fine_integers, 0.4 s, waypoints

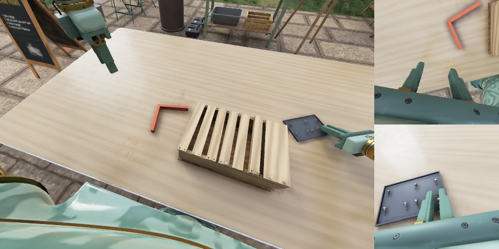R 614 -403 22, 75 38 -54, 45 -89 0, 11. L 452 330 245, -1 0 -100, -50 -86 1, 49. Base. Head 18 57. Camera 195 22 461, 52 17 -84, 31 -95 0
61431,-40303,2173,-25125,-5968,-13672,1106,45151,33026,24545,30287,-8165,-85,4891,0,0,0,3133,9931

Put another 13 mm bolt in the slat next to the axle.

61461,-40214,1942,-25100,-5986,-13680,1106,45151,33052,24538,30285,-8165,-84,4891,0,25,1,3127,9931
